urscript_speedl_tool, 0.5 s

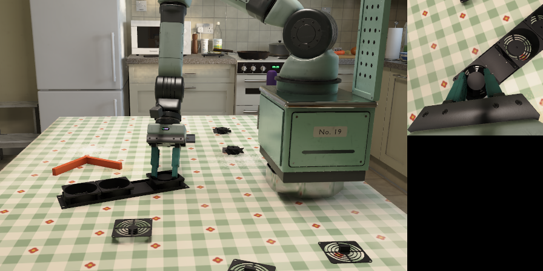R -94 363 1012, -3 87 -49, -100 1 7, 40. Camera 400, 0 25 97, 100 -1 0

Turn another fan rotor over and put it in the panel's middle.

speedl(in_tool([0.001, 0.000, -0.002, 0.00, 0.00, 0.00]), a=5)
rq_move(105)
